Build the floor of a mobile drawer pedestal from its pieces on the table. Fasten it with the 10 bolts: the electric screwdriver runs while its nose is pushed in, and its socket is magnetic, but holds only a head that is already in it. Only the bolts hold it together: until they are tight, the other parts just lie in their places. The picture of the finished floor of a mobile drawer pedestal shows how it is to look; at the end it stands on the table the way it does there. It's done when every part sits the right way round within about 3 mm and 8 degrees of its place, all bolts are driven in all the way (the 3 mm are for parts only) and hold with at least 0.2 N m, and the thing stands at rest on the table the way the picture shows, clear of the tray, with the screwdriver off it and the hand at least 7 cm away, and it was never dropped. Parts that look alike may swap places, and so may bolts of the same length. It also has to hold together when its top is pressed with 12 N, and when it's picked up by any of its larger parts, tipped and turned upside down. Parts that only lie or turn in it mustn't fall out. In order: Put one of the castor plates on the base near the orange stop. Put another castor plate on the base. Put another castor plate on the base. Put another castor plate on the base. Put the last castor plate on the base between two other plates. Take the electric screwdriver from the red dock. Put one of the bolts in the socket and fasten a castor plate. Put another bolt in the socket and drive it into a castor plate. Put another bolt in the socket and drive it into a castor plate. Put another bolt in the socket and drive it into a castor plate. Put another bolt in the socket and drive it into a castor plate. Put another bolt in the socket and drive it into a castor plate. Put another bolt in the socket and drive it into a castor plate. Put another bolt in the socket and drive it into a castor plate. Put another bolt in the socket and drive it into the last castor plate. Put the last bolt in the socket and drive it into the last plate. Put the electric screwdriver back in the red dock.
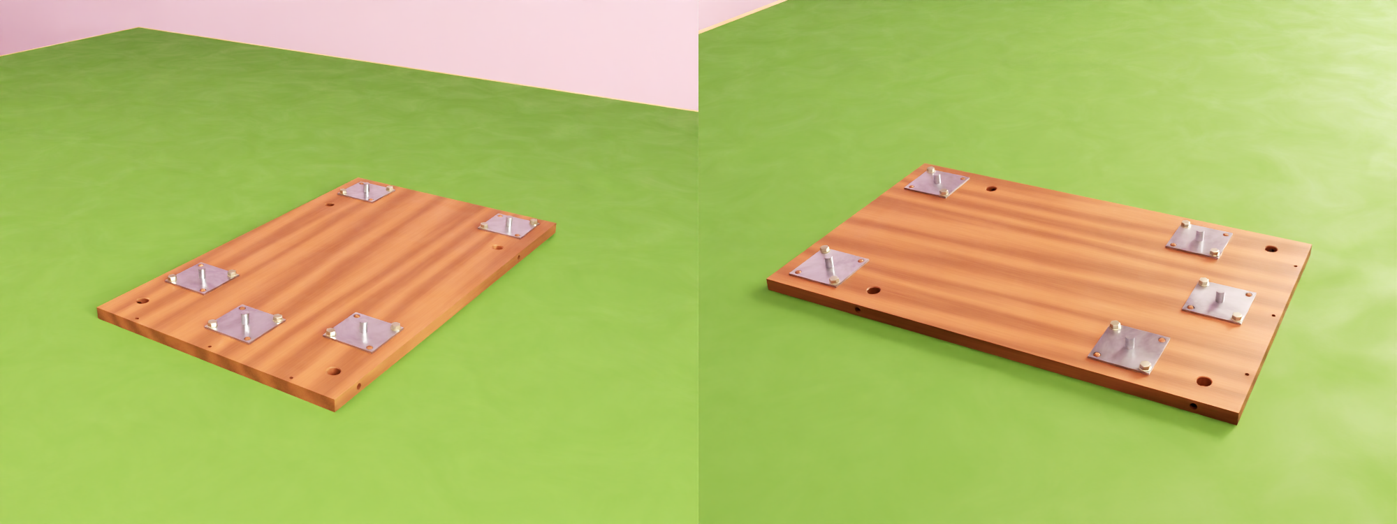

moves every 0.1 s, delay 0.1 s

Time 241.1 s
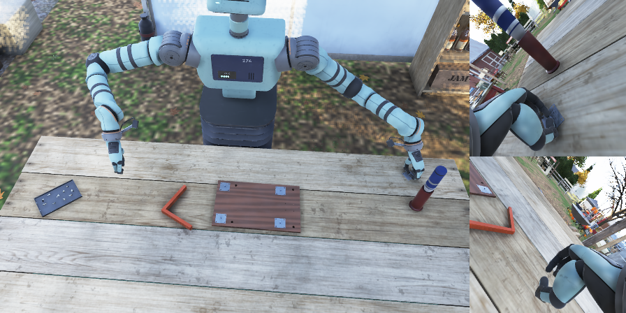C551 R400756446503600496507496400005t515527590i515552592m506537562e368712536 L668786457501600502458499591000t514469590i515453591m506464560e619743540

hold
L500498501
L500496501
L500492501
L499488501
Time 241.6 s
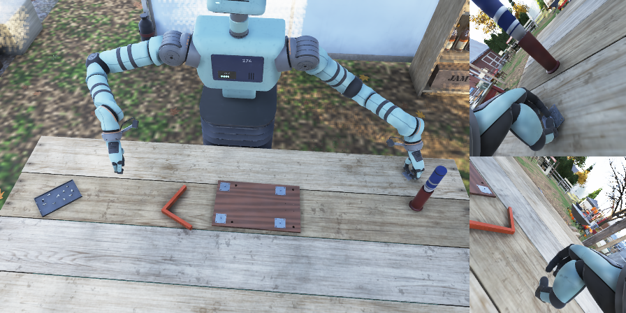C551 R400756446503600496507496400005t515527590i515552592m506537562e368712536 L668786457501600502458499591000t514469590i515453591m506464559e619743540

L499486501
L500487500
L500491500
Li500501499
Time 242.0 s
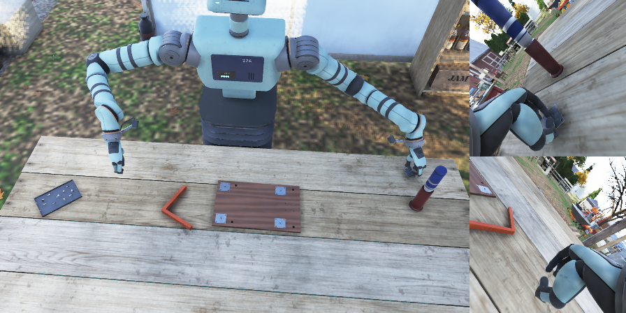C551 R400756447503600496507496400005t515527590i515552592m506537562e368712536 L668781457501600502458499591000t514469590i515453591m506464559e620741541

hold
L500498501t501499500
hold
hold
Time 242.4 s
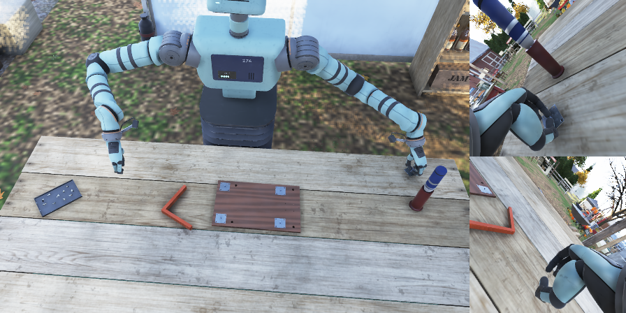C551 R400756446503600496507496400005t515527590i515552592m506537562e368712536 L668780457501600502458499591000t514469590i516453591m506464559e620741541

hold
hold
hold
hold
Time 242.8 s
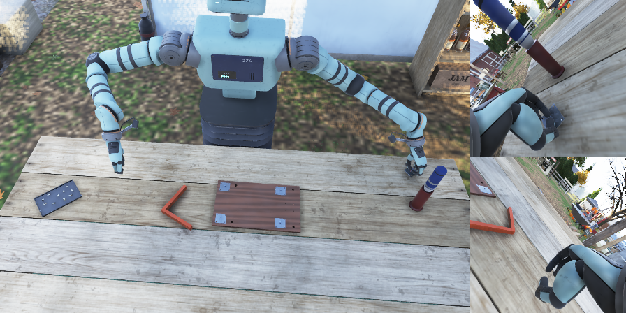C551 R400756446503600496507496400005t515527590i515552592m506537562e368712536 L668780457501600502458499591000t515469590i516453591m506464559e620741541

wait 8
L496495498t500499500
L491490495
L482486489
L472485483
